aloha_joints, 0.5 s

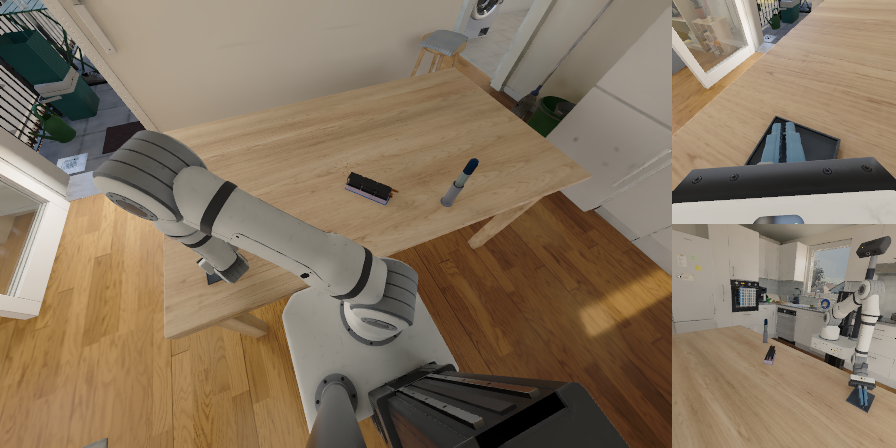R joints -53 53 126 21 -55 0, 450 415 780, 70 45 -55, 53 -85 -1, 5. Torso joints 488. Base. Camera -13 126 1503, 48 -18 -86, -35 -94 0
[-0.932, 0.918, 2.190, 0.374, -0.957, -0.003, 0.05, 0.488, 0.000, 0.000, 0.000]

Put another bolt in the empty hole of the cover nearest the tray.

[-0.908, 0.829, 2.236, 0.376, -0.890, -0.007, 0.04, 0.488, 0.000, 0.000, 0.000]
